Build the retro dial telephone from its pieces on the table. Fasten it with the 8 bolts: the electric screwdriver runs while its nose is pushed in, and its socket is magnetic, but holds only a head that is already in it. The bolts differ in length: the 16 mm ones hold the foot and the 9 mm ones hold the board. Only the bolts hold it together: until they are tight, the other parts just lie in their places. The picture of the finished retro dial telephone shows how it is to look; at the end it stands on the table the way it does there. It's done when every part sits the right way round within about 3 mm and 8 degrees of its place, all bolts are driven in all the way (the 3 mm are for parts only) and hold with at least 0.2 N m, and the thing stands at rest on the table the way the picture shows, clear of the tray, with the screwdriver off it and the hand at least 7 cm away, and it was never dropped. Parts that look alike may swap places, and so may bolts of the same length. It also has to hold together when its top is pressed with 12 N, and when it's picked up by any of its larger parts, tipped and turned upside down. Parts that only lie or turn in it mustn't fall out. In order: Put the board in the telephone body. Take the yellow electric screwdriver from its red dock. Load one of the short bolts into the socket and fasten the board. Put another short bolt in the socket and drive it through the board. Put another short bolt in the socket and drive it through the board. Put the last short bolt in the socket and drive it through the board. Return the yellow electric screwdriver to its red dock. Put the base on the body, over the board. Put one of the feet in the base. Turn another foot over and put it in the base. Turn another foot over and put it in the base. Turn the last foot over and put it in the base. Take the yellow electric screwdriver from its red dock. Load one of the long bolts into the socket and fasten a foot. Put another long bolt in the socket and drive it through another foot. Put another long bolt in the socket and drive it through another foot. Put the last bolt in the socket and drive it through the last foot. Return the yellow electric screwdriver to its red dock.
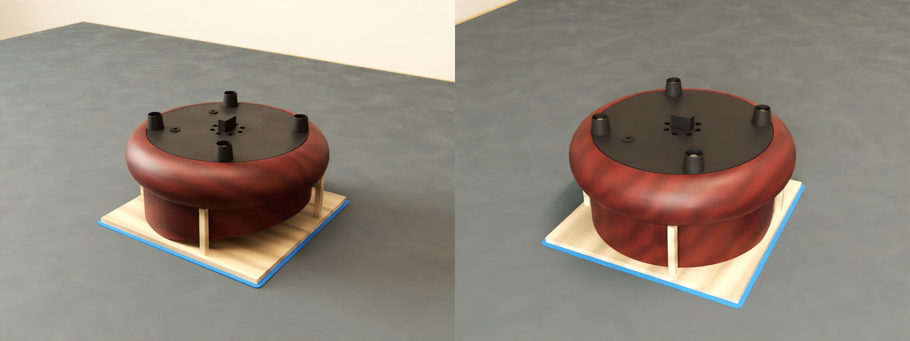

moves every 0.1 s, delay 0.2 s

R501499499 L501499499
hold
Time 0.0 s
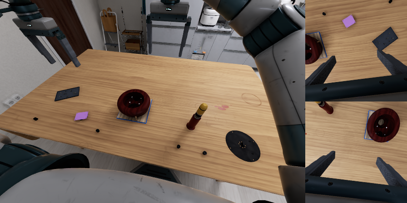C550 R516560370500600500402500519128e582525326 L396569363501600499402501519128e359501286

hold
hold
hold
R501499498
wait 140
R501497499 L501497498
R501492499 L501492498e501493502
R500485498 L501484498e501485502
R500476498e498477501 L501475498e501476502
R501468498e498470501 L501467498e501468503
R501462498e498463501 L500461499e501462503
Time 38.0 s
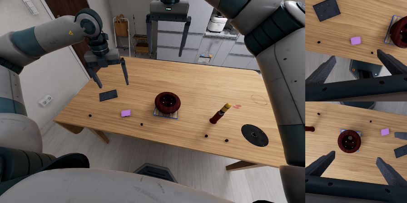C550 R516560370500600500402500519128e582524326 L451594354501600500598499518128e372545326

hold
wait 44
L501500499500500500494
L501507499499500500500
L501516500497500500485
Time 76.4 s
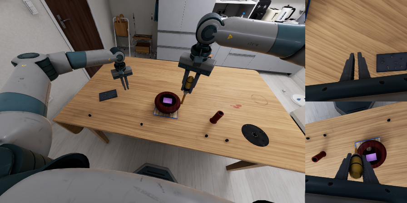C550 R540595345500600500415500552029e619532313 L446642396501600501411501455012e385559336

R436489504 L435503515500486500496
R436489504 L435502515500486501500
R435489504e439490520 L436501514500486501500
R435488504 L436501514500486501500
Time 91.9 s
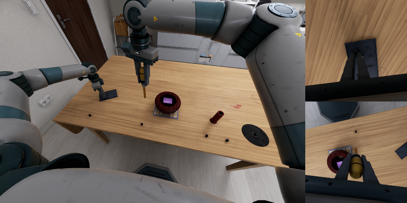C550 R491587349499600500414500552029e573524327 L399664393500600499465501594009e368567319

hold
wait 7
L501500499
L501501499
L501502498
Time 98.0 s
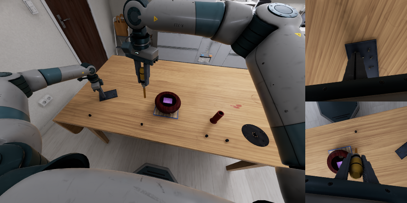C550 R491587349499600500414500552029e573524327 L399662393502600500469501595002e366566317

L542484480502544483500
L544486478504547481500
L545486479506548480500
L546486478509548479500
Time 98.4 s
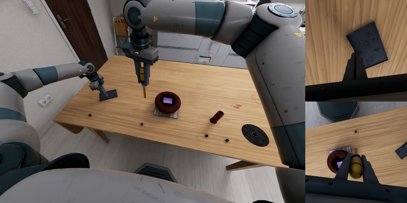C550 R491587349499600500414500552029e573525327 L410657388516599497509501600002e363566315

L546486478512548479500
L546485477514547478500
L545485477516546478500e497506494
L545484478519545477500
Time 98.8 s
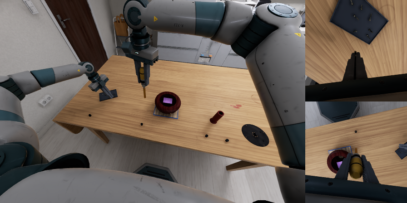C550 R491587349499600500414500552029e573525327 L424653382535594494556485581002e362568312

L544484478521544477500
L545484478523542477500
L545484478525541476500
L545485477527539476500
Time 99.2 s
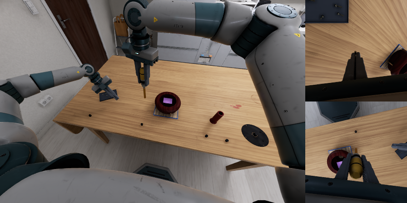C550 R491587349499600500414500552029e573525327 L438649375552585490580455540002e360571310

L545484477529538475500
L545484478531536475500
L544484478532535475500
L544484479534532474500
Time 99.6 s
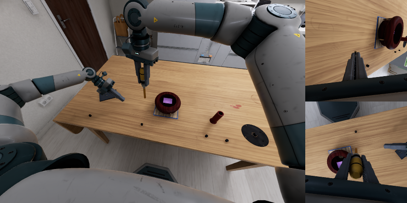C550 R491587349499600500414500552029e573525327 L452645368568572488571431490002e360575308

L544484478535531474500
L544483478537528473500e505525497
L544483478539526473500
L544483478540524473500
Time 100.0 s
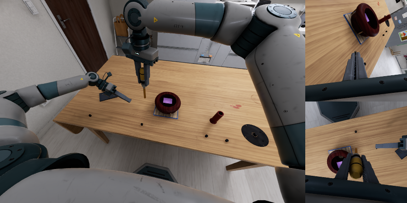C550 R491587349499600500414500552029e573525327 L466640362581557485539428442002e361582306

L544483478541522473500
L542483478541519473500
L540484479541516474500
L534486482536513477500
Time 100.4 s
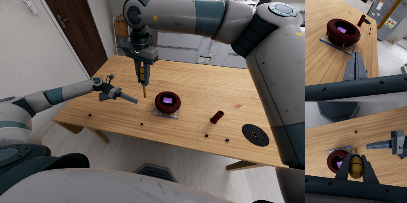C550 R491586349499600500414500552029e573524327 L480634356591539483502456410002e364591305

L527488485528509482500
L518492490518506488500
L510495494510503493500
hold
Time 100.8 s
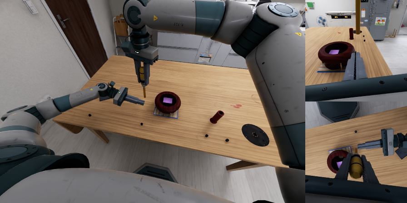C550 R490586349499600500414500552029e573524327 L490630350596523482483493402002e367601302

hold
hold
hold
hold
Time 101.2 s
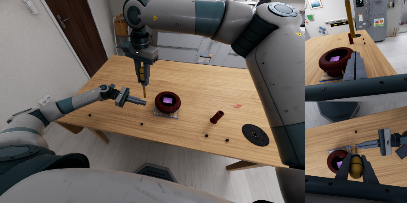C550 R490586349499600500414500552029e573524327 L492629350596520481481500402002e368602302

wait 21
R501500498
R501504498
R502510499
R503517499
R504521500
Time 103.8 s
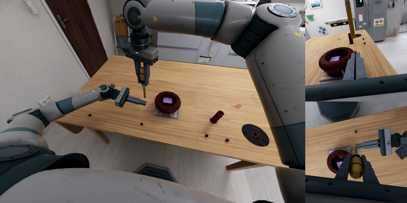C550 R491588349500600500414500552029e573525327 L492629350596520481481500402002e368602302

R504521499
R503518499
R502513498
R501508498
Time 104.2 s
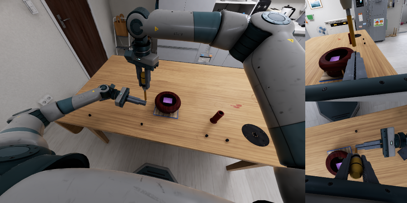C550 R491594349499600500415500552029e574529328 L492629350596520481481500402002e368602302

R500504499
R500502499
R501501499
R501501499
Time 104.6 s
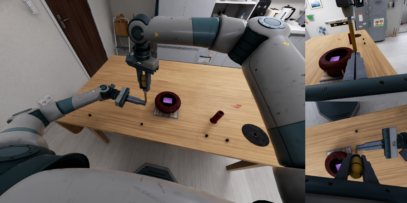C550 R491597349500600500414500552029e574531329 L492629350596520481481500402002e368602302

R500500499
hold
R500498497
hold
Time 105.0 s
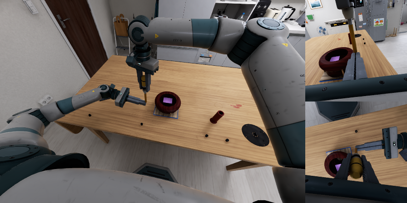C550 R491598350500600500414500552029e574531329 L492629350596520481481500402002e368602302

R502498496
R503498497
R503498498
R502499499
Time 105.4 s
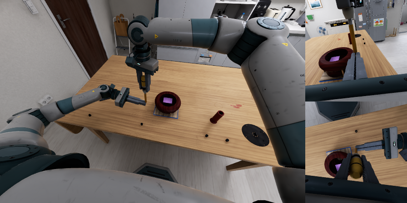C550 R491598349499600501415499552029e575531329 L492629350596520481481500402002e368602302

R501501499
R500503499
R500504498
R501504498
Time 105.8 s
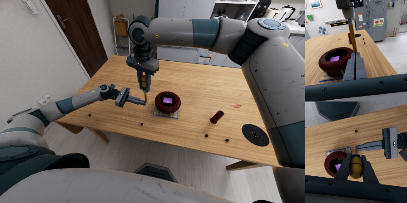C550 R491598349499600500414499552029e575531329 L492629350596521481481500402002e368602302

R501503498
L501496499
hold
hold
R501499498
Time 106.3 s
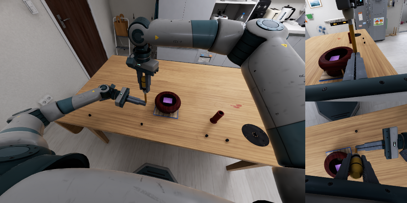C550 R491599349499600500414499552029e575532329 L492630350596521481481500402002e368602302

R501497499
hold
hold
hold
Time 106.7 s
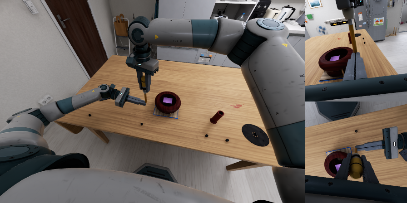C550 R491598349499600500414500552029e574531329 L492629350596521481481500402001e368602302

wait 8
R501500498
R501502498
R501504498
R501504498
R501504498
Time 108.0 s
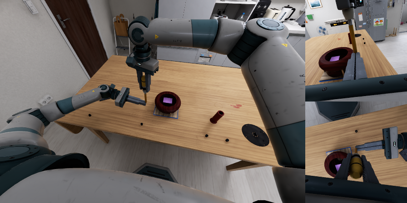C550 R491598349499600500414499552029e574532329 L492629350596521481481500402001e368602302

hold
hold
R501498499
R501496499
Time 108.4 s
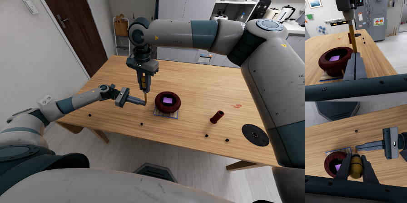C550 R491599349499600500414499552029e575532329 L492630350596521481481500402001e368602302

R500496499
hold
hold
hold
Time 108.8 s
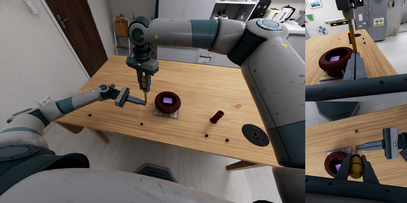C550 R491598349500600500414500552029e574531329 L492629350596521481481500402001e368602302

R501499498
hold
hold
hold
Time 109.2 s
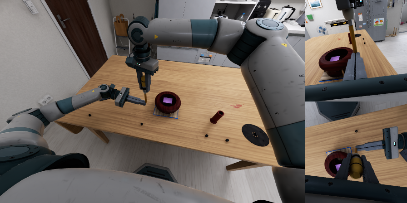C550 R491598349500600500414500552029e574531329 L492629350596520481481500402001e368602302

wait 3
L501499499500500500514
L501499499500500500507
hold
hold
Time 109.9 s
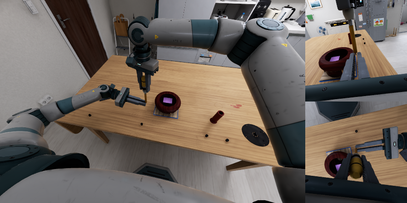C550 R491598349500600500414500552029e574532329 L492629350596520481481500402007e368602302

L501499499500500500507
hold
hold
hold
R501496499
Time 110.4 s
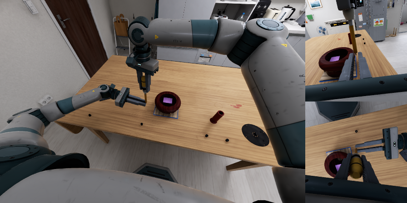C550 R491598349500600500414500552029e574532329 L492629350596520481481500402014e368602302

R501493499
R501488499
R501482499
R501480499
R501482499
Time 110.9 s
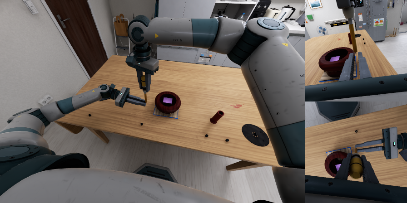C550 R491597349499600500414500552029e574530328 L492629350596520481481500402014e368602302

R500487499
R500492498
hold
hold
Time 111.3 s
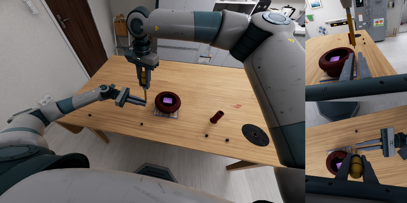C550 R491592349499600500414500552029e574528328 L492629350596520481481500402014e368602302

hold
hold
hold
hold
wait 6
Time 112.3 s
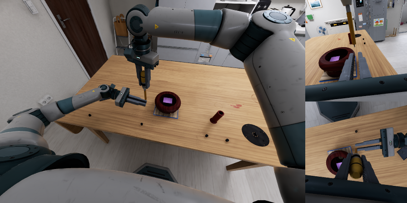C550 R491591349499600500414500552029e574528328 L492629350596520481481500402014e368602302

hold
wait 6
R501498499
hold
hold
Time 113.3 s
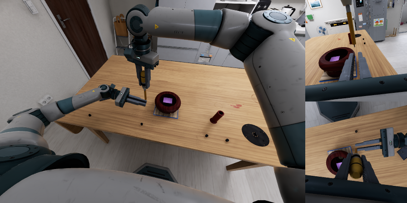C550 R491591349499600500414500552029e574528328 L492629350596520481481500402014e368602302

hold
hold
hold
hold
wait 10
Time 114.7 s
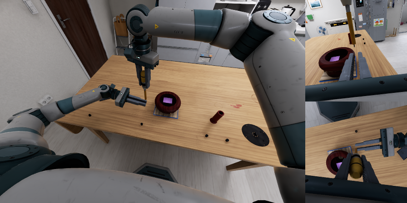C550 R491591349499600500414500552029e574528328 L492629350596520481481500402014e368602302

hold
hold
hold
hold
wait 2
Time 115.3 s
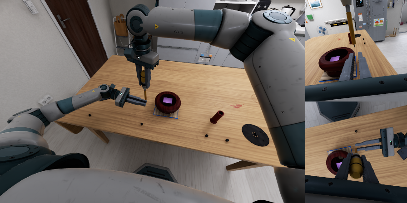C550 R491591349499600500414500552029e574528328 L492629350596520481481500402014e368602302

hold
hold
hold
hold
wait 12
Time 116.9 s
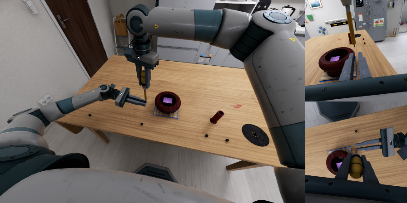C550 R491591349499600500414500552029e574528328 L492629350596520481481500402014e368602302

hold
hold
hold
hold
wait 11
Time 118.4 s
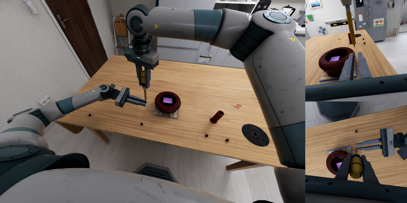C550 R491591349499600500414500552029e574528328 L492629350596520481481500402014e368602302

hold
hold
hold
hold
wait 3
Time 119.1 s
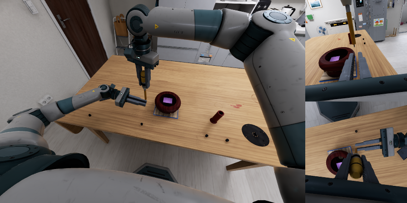C550 R491591349499600500414500552029e574528328 L492629350596520481481500402014e368602302

hold
hold
hold
hold
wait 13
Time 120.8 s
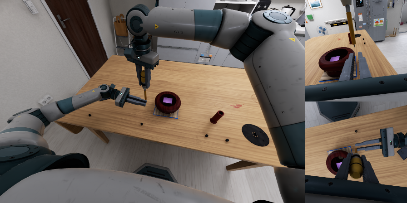C550 R491591349499600500414500552029e574528328 L492629350596520481481500402014e368602302

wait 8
L500499499
R506501502 L496498499
R513504507 L491497500
R526510517 L480496503500500501500
R538516526 L470496507501499503500
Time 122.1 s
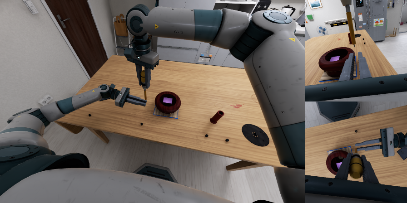C550 R492591350500600500414500552029e575528328 L491629350596520481481500402014e368602302

R548521533 L459499514501499506500
R554523536 L451504520501499509500
R555525536e533518496 L446509525501499511500e488475501
R553526535 L443512528502499513500
